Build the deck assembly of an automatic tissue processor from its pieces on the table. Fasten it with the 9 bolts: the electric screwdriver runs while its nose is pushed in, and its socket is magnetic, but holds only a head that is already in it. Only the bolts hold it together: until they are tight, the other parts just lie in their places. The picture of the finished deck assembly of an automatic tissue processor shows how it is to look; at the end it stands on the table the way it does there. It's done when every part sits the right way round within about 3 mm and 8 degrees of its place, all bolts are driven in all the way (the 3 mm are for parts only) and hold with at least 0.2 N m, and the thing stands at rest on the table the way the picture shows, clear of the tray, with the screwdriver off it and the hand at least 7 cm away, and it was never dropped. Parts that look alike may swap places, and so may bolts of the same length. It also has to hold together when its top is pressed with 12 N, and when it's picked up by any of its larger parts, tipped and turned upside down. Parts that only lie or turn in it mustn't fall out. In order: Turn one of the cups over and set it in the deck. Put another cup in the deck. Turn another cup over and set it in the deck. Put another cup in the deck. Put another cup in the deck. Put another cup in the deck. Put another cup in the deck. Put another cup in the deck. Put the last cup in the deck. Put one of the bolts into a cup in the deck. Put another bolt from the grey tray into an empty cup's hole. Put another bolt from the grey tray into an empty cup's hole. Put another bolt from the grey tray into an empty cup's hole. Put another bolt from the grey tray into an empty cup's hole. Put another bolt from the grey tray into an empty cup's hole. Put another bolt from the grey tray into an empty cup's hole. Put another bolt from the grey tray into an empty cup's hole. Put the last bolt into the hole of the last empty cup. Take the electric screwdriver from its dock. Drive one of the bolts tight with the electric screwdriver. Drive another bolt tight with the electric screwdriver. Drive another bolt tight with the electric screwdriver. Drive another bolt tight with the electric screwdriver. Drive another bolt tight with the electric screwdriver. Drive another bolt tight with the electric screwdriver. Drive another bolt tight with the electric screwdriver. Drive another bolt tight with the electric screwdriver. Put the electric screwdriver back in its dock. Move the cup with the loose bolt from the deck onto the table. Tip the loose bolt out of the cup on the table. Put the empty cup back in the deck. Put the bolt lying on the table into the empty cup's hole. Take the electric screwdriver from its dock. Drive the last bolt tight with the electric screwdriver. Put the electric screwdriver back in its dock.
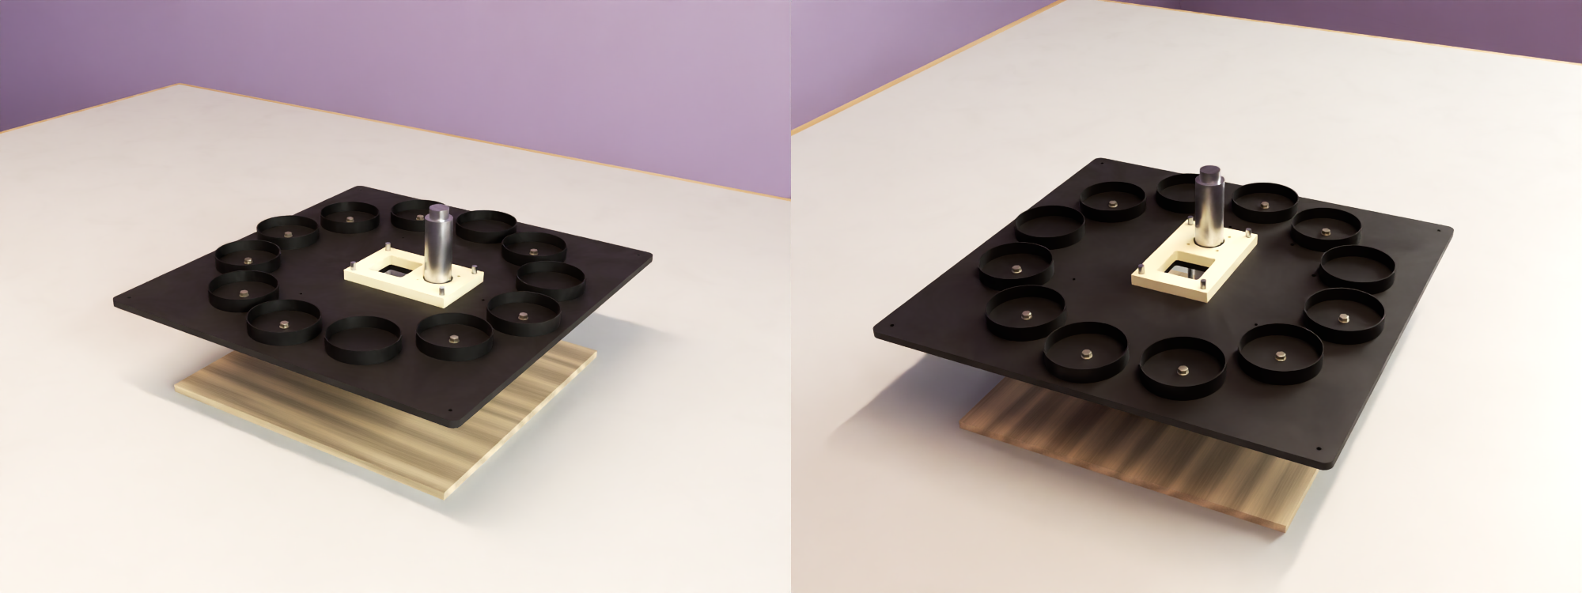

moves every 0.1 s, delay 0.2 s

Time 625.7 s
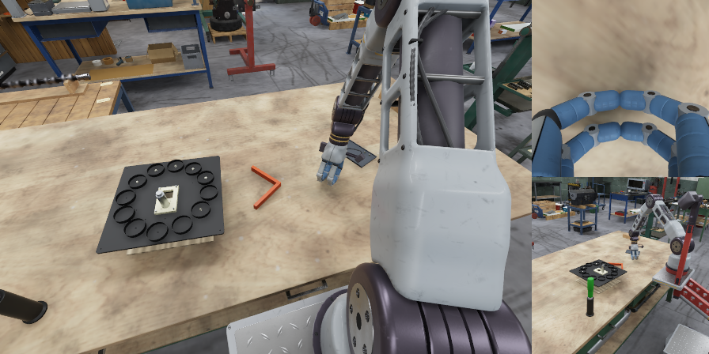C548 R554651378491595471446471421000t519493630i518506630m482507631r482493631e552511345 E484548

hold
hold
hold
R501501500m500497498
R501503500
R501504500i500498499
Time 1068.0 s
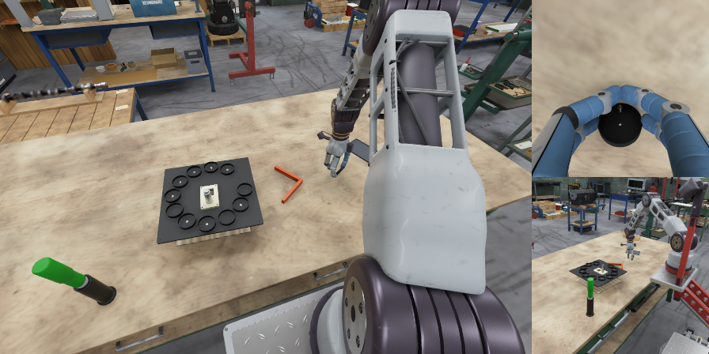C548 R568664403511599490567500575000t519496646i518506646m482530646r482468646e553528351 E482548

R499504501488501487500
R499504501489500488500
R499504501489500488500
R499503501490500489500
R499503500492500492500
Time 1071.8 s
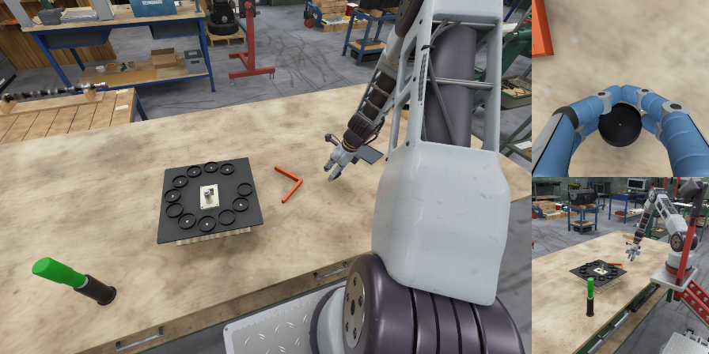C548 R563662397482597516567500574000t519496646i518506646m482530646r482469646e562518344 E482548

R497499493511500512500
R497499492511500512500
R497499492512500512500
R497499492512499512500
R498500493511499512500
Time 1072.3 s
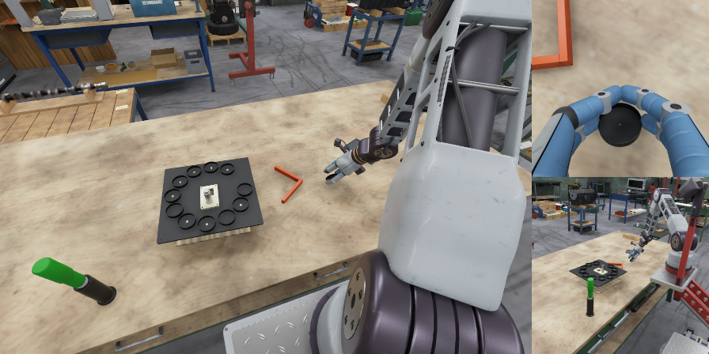C548 R561661393462586534567500574000t519496646i518506646m482530646r482469646e572518341 E482548

R498501493511500513500
R498501492512500513500
R497502492512500513500
R497502492511500512500
R498503492511500512500
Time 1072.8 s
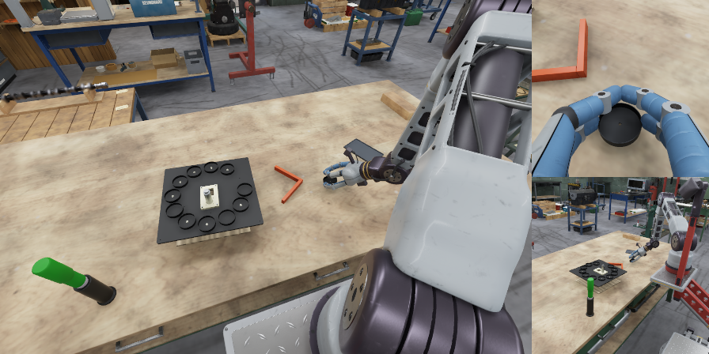C548 R559660389445566551567499574000t519496646i518506646m482530646r482469646e583525340 E482548

R498504492511500512500
R498508493510500511500
R499512495507500507500
R499513497503500504500
hold
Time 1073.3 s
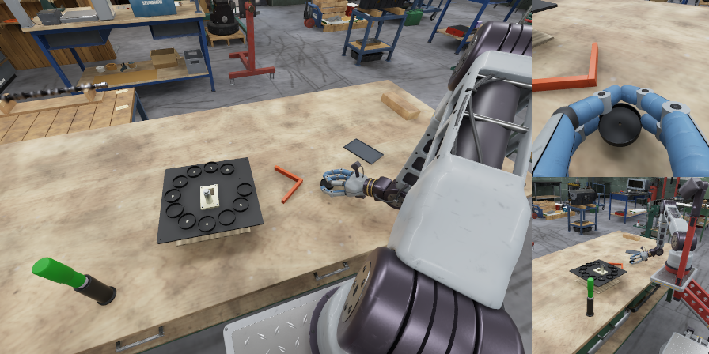C548 R558663386433543561567499574000t519496646i518506646m482530646r482469646e594540341 E482548

R500502500
hold
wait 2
R500501500
R500502500
R500503500
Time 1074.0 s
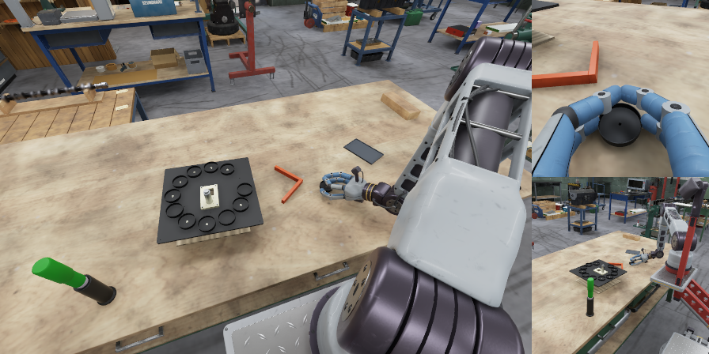C548 R558665385433541561567500574000t519496646i518506646m482530646r482469646e596545342 E482548

R500503500
hold
R500502500
hold
R499502500
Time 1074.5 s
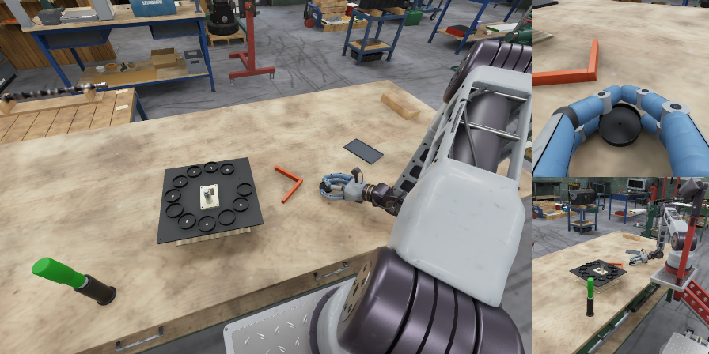C548 R558666385433541561567500574000t519496646i518506646m482530646r482469646e597546342 E482548

R500500500
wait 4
Rt500510495i500484492m500481495r500519495
Rt500496499i500498497m500490498r500511498
Rt500476502i500521501m500502500r500499500
Rt500467501i500533501m500509500r500492500
Rt500470501i500532502m500510500r500491500
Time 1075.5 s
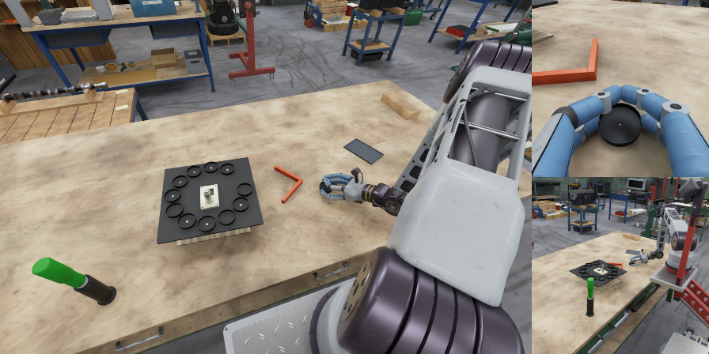C548 R558667385433541561567500574000t519495646i518506646m482530646r482469646e597546342 E482548

Rt500484499m500509500r500491500
Rm500504500r500496500
Rm500501500r500499500
hold
hold
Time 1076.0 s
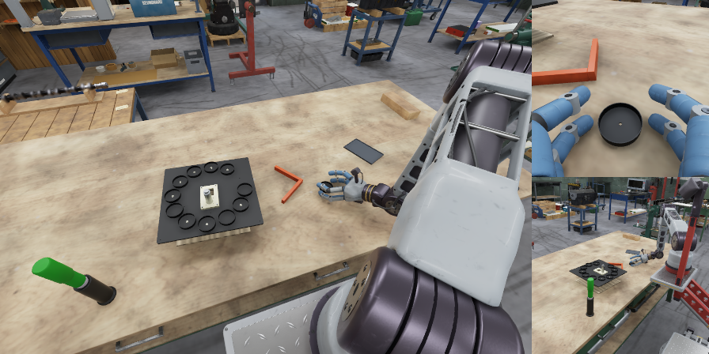C548 R558667386433541561567500574063t519460646i518539647m482541646r482460646e597546342 E482548

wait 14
R500496500
R500487500
R502480504496500496500
R506479511490499490500
R509481517486499485500
R510485520484500482500
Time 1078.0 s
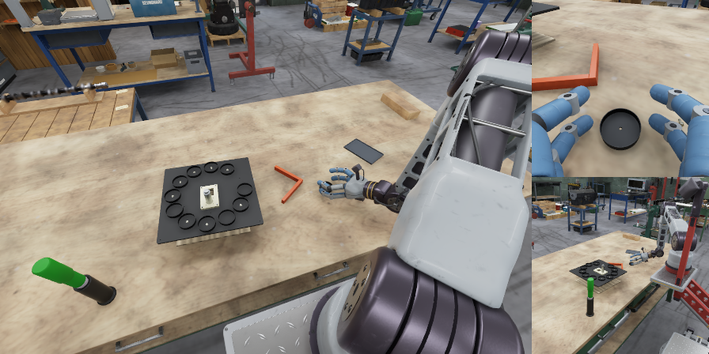C548 R558662386434544561567500574064t519460646i518540647m482541646r482460646e595540341 E482548

R510489520483500481500
R510491520483500482500
R511492520483500482500
R510492518484500482500
R509493516486501484500
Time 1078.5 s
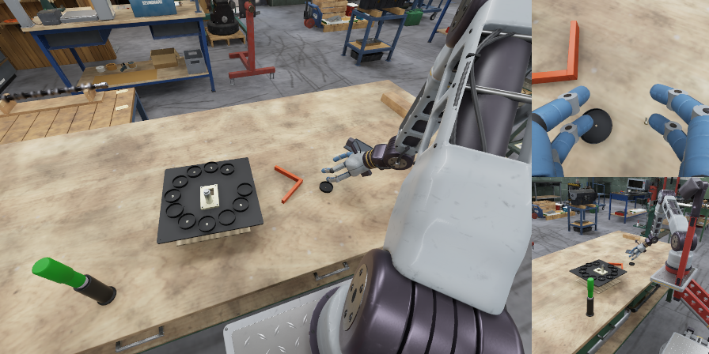C548 R563656395451576543567501574064t519460646i518540647m482541646r482460646e579519339 E482548

R507495513489501488500
R505497509492500491500
R502498504496500495500
hold
hold
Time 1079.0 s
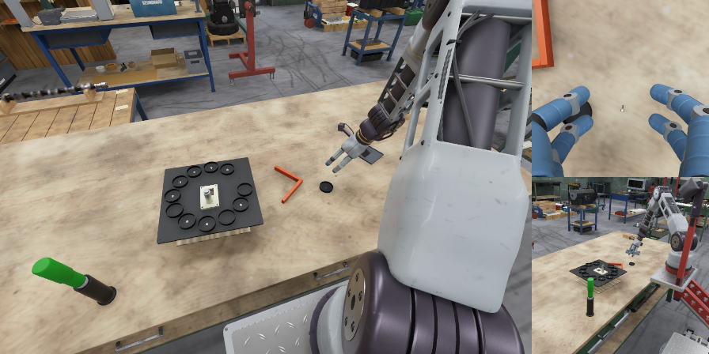C548 R568653402473593524567501574064t519460646i518540647m482541646r482460646e569515340 E482548

hold
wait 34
R499501499m500499500
R496503495498501498500r500501500
R492507488495502495500t500501500i500499500m500498500r500502500
R487512480491503491500t500504500i500494500m500495500r500506500
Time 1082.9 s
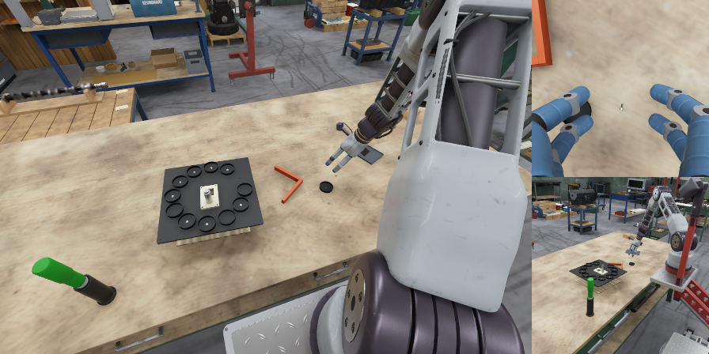C548 R568653402475594522567500574064t519460646i518540647m482540646r482460646e568514340 E482548

R483517474489504489500t500509499i500487498m500488499r500512499
R481518472488505488500t500515497i500478495m500479496r500521496
R483516474489505489500t500499500i500502500m500501500r500498500
R487512481492503491500
R492508488495502494500r500488502
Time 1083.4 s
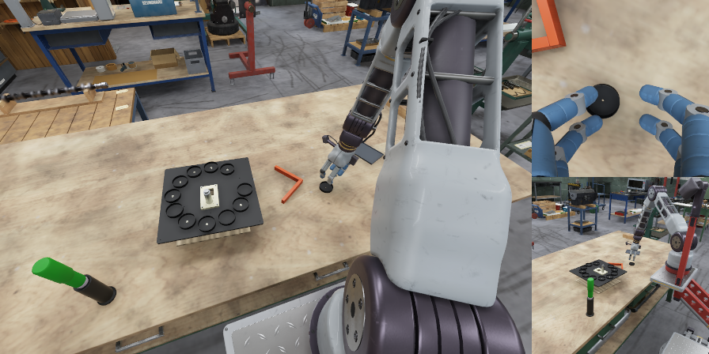C548 R561661390493600507572501569037t519471645i518525644m482526645r482475645e558514342 E482548

R497504495497501497500t500497501
hold
hold
hold
hold
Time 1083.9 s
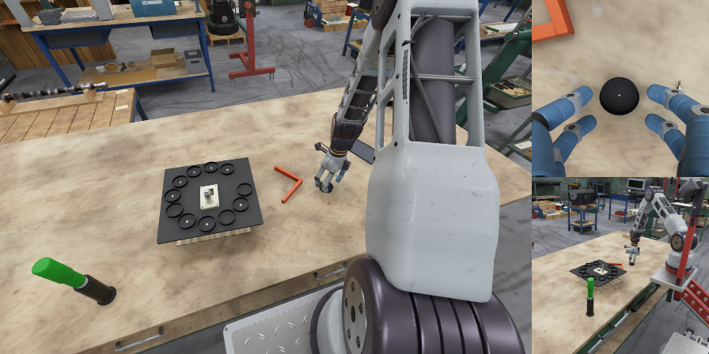C548 R558664385500600500574500567057t519463647i518537646m482536646r482463646e552516345 E482548

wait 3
R499502499
R499504499
R499505500
R499505501
R499505500
R500505500
R500506500
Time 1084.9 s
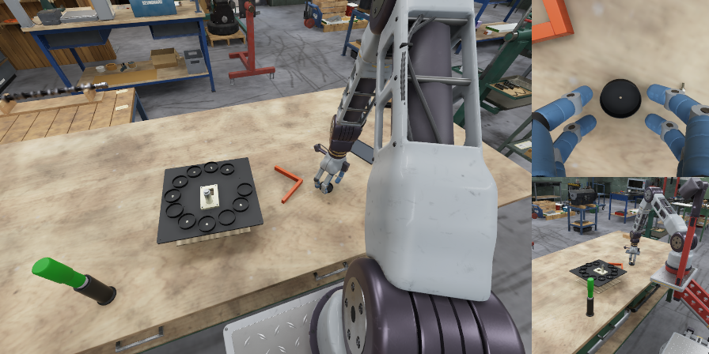C548 R558666385500600500574500567057t519463647i518537646m482536646r482463646e552517346 E482548

R500506500
R500505500
R500504500
R500503500
R500502500
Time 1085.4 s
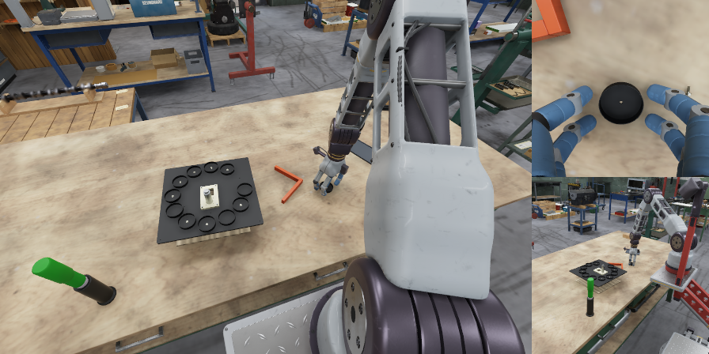C548 R558669385500600500574500567057t519463647i518537646m482536646r482463646e552519347 E482548

R500502500
hold
R500501500
R500500500
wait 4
Rt500503500i500497500m500497500r500503500
Rt500507500i500493500m500494500r500506500
Rt500510500i500490500m500490500r500510500
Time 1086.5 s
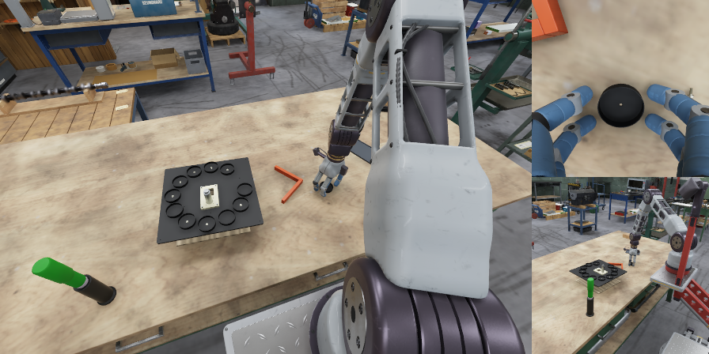C548 R558670385500600500574500567057t519463647i518537646m482536646r482463646e552520347 E482548

Rt500511500i500489500m500489500r500512500
Ri500489500m500489500r500512500
Rt500504499i500495499m500496499r500504499
Rt500506497i500491497m500491497r500507497
Rt500510496i500489496m500487496r500510496
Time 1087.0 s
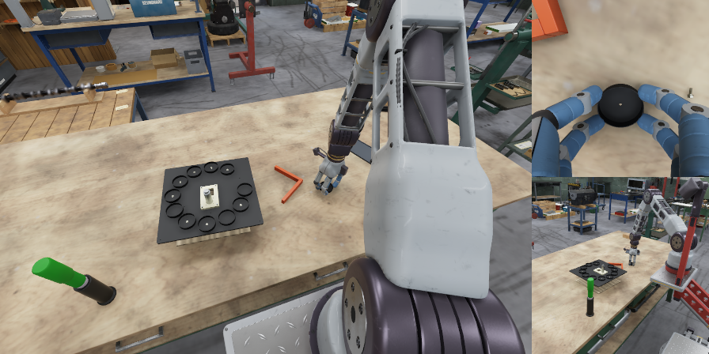C548 R558670385500600500574500567036t519474647i518526647m482527647r482474647e552520347 E482548

Rt500509497i500490497
Ri500492498r500509498
hold
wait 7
R500496500
R499490499
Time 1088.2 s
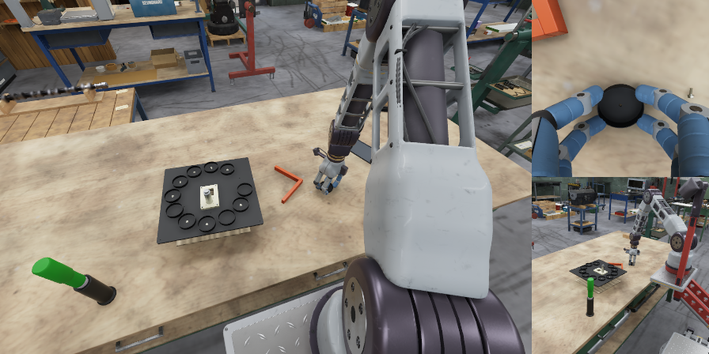C548 R558670385500600500574500567033t519475646i518523646m482526646r482476646e552520347 E482548

R494482498
R487477498
R479472498500501500500
R473469497
R469466496500501500500
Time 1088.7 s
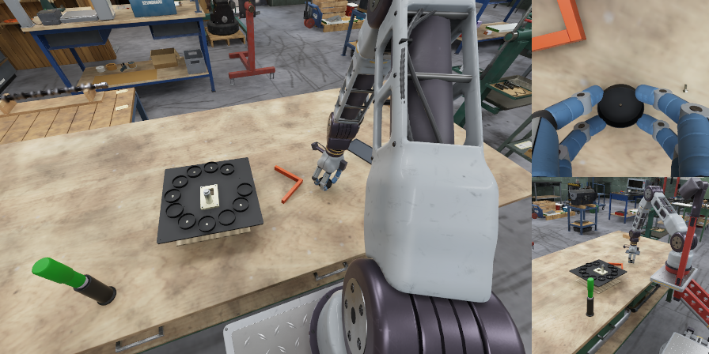C548 R554661384500600500574500567033t519475646i518524646m482526646r482476646e550515344 E482548

R466466496500502500500m500487496
R461469495
R456474493499501500500
R452480493499502500500
R450487493
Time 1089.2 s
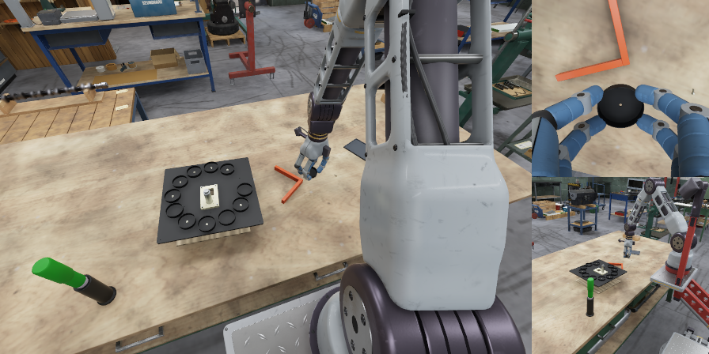C548 R536644382500600501576499565032t519475646i518523646m482526646r482476646e539501334 E482548

R449493493500502501500
R448499493500502501500
R448503492500502501500
R449505492
R450506492500502500500
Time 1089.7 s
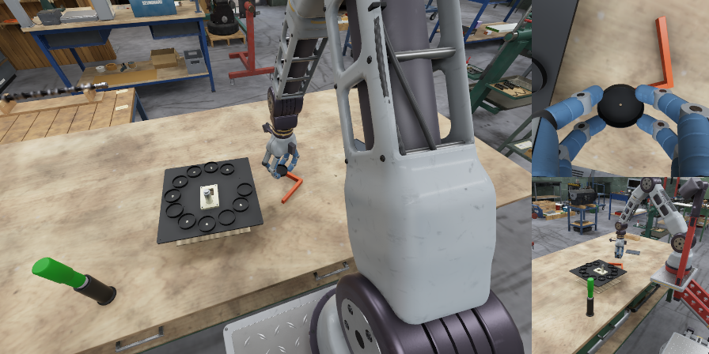C548 R508640378500600500578500562032t519475646i518523646m482526646r482476646e523497328 E482548

R451507492500502500500i501492498m501488496r501508498
R457506492500502501500i501492498m501488496r501508498
R467505495i501492498r501508498
R479504497i501493498m501488497r501508498
R490502499i501493498m501488497r501508498
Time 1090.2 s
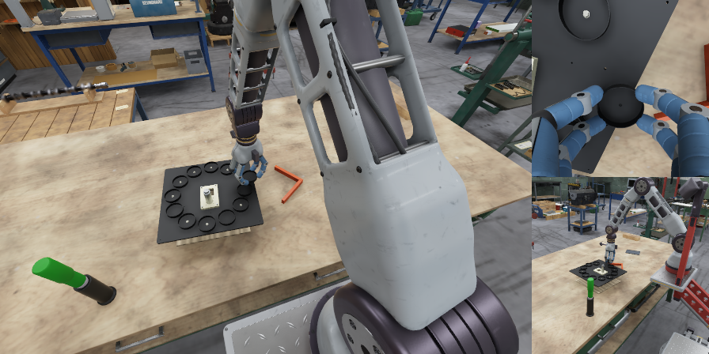C548 R484643373500600500580500560032t519475646i518523646m482526646r482476646e507501326 E482548

Ri501492498m501488497r501508498
Ri501492498m501487496r501508498
Ri501492498m501487496r501508498
Ri501493498m501487496r501508498
Ri501493498m501488497r501508498
Ri501493498m501488497r501508498
Ri501492498m501488497r501508498
Ri501492498m501487496r501508498
Ri500491497m500489497r500509497
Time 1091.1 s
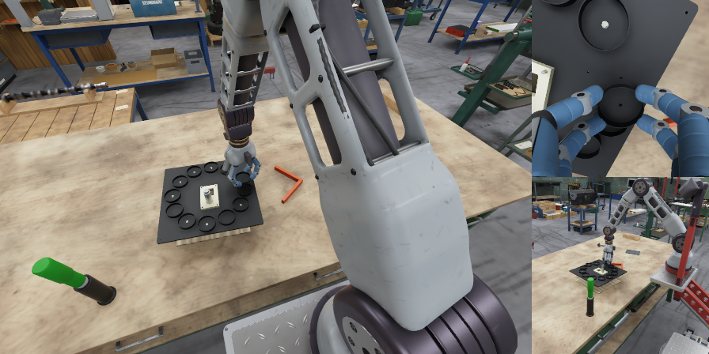C548 R480644373499600500580500560032t519475646i518523646m482526646r482476646e504502326 E482548

R499500502
R498501503
R497501504r500509498
R497501504
R497501505
R497501505
R497501504
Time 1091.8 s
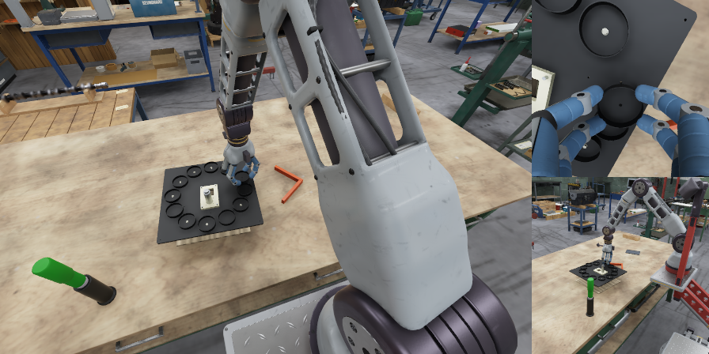C548 R479644374499600500580500560032t519475646i518523646m482526646r482476645e504503327 E482548

R497501504
R497501505
R497501505
R497502504
R498503503
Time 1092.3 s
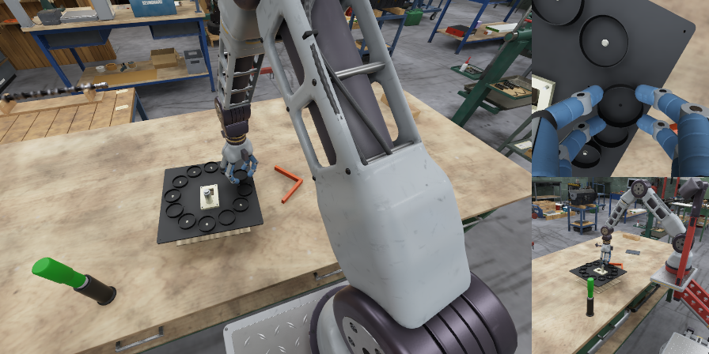C548 R477644377500600500580500560032t519475646i518523646m482526646r482476645e503505328 E482548

R499504502
R499505502
R500505501
R500504500
R500503500
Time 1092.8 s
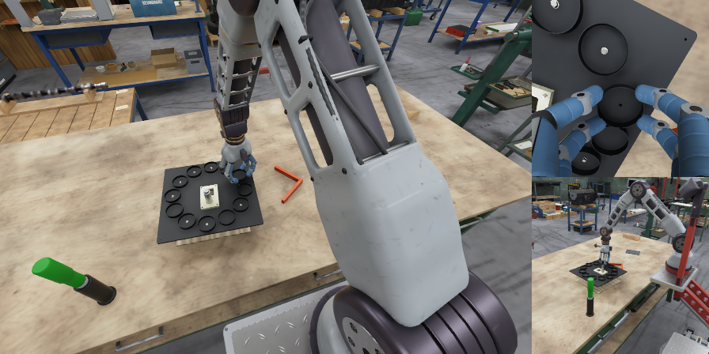C548 R476646378500600500580500560032t519475646i518523646m482526646r482476645e502507329 E482548

R500503500
R500502500
hold
R500501500
R500502500
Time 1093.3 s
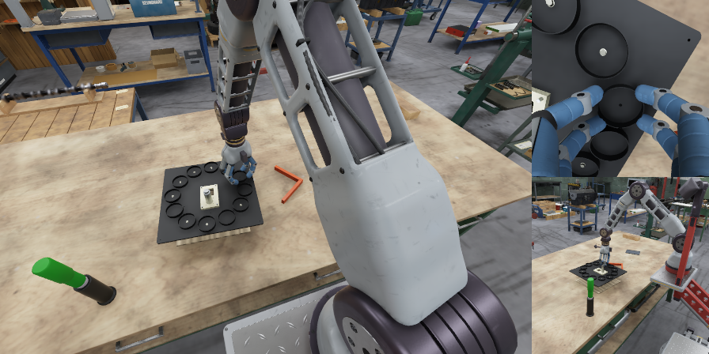C548 R476648378499600500580500560032t519475646i518523646m482526646r482476645e502508330 E482548

R500502500
R500501500
hold
R500501500
hold
R500500500
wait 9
Rt500505499i500494499m500493499r500506499
Rt500501500i500499500m500498500r500501500
Rt500499500i500501500m500501500r500499500
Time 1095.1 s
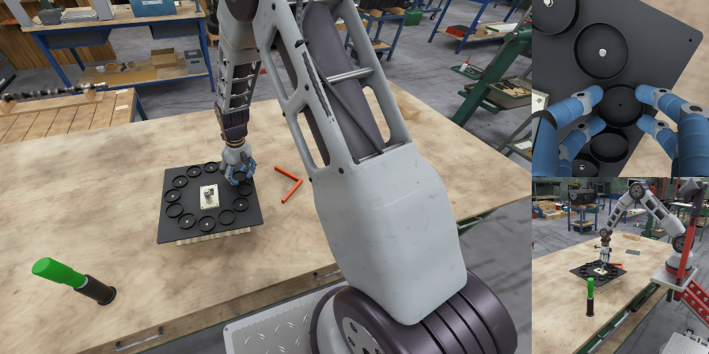C548 R476649378500600500580500560032t519475646i518523645m482526646r482476645e501508330 E482548

hold
Rt500499500i500501500m500501500r500499500
Ri500501500m500501500
Rt500496500i500504500m500504500r500496500
Ri500504500m500505500
Rm500505500
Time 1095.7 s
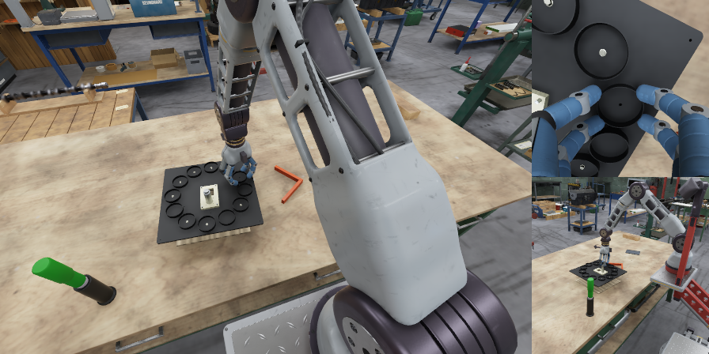C548 R476649378500600500580500560036t519473646i518525646m482527646r482474646e501508330 E482548

hold
hold
Rt500501500
hold
hold
hold
hold
Rm500499500
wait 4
Rm500499500
hold
hold
Rm500499500
hold
Rm500499500
hold
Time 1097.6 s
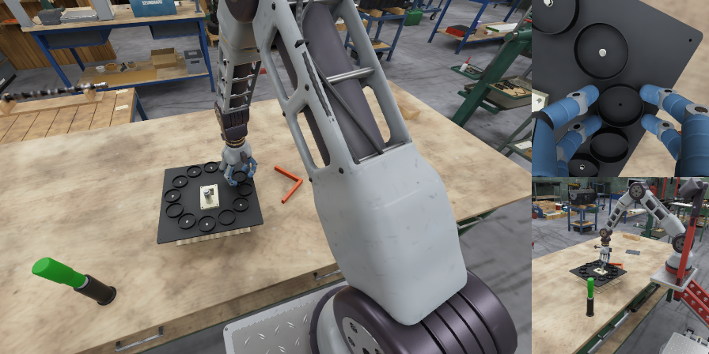C548 R476649378500600500580500560043t519470646i518529646m482531646r482470646e501508330 E482548

Rm500499500
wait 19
R500498500
R500489500
R500480500t500499500i500502500
R500476501m500501500r500499500
R500479501i500503501m500501501r500498501
R500487501
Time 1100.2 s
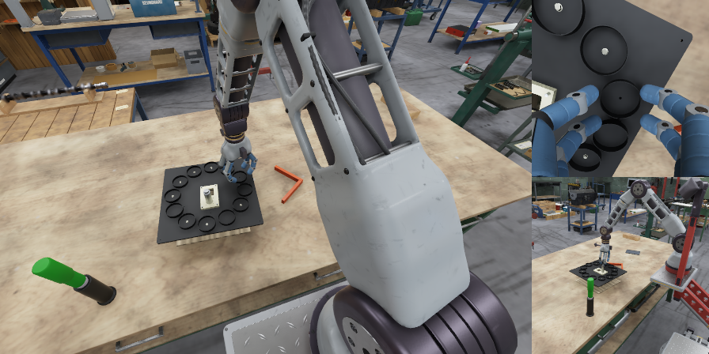C548 R476643378499600500580500560044t519470646i518529646m482530646r482470646e502505328 E482548

Rt499499501
Rt499499500
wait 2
Rt500499500m500501500
Rt500493503i500507502m500508502r500493502
Rt500482503i500521503m500522503r500479503
Rt500470502i500534501m500534501r500466501
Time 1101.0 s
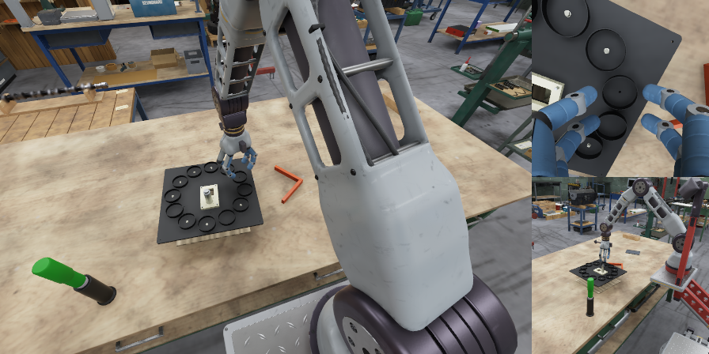C548 R476638379499600500580500560049t518468646i518532647m482532647r482468647e504502326 E482548

Rt500465498i500535498m500534498r500466498
Rt500476497m500523497r500477497
Rt500487497
Rr500496499
hold
